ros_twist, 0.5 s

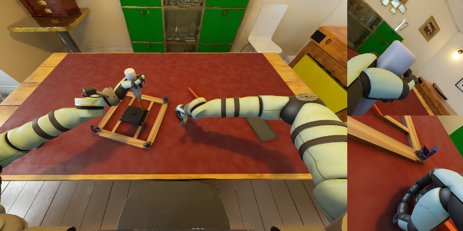R 517 -39 -4, 0 0 -100, 84 54 0, 0, tips 15 34 89, 16 45 90, 6 38 53. L 481 89 270, -7 -100 6, -100 7 -5, 0, tips 31 -55 86, 16 -29 60, 4 -28 59. Base. Head 0 46. Camera 168 1 541, 55 0 -84, 0 -100 0

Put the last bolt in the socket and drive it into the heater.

right_twist: {linear: {x: -0.008, y: 0.003, z: 0.083}, angular: {x: -0.07, y: -0.12, z: 0.06}}
right_gripper: {position: 0.000}
right_thumb: {thumb_x: 0.000, thumb_y: 0.002, thumb_z: 0.000}
right_index: {index_x: 0.001, index_y: -0.002, index_z: 0.001}
right_middle: {middle_x: 0.000, middle_y: 0.000, middle_z: 0.000}
left_twist: {linear: {x: 0.000, y: 0.000, z: 0.000}, angular: {x: 0.00, y: 0.00, z: 0.00}}
left_gripper: {position: 0.000}
left_thumb: {thumb_x: 0.000, thumb_y: 0.000, thumb_z: 0.000}
left_index: {index_x: 0.000, index_y: 0.000, index_z: 0.000}
left_middle: {middle_x: 0.003, middle_y: 0.000, middle_z: 0.000}
cmd_vel: {linear: {x: 0.000, y: 0.000}, angular: {z: 0.000}}
head: {pan: 0.00, tilt: 0.00}
